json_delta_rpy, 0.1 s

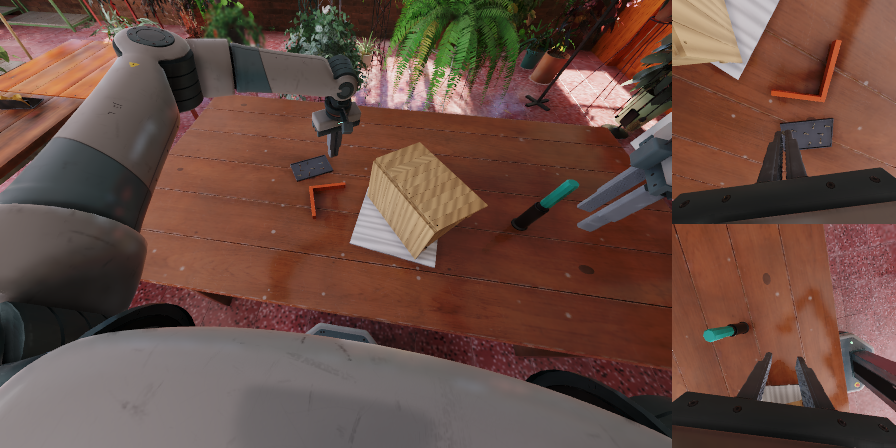R 453 -459 258, 0 0 -100, -93 36 0, 44. L 721 110 121, 19 11 -98, -55 84 -1, 6. Base. Camera 123 8 634, 52 8 -85, 15 -99 0

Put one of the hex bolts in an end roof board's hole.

{"left": {"position": {"x": -7.3, "y": -8.5, "z": 5.4}, "rotation": {"roll": -2.7, "pitch": 2.5, "yaw": 6.5}, "grip": 0.00}}
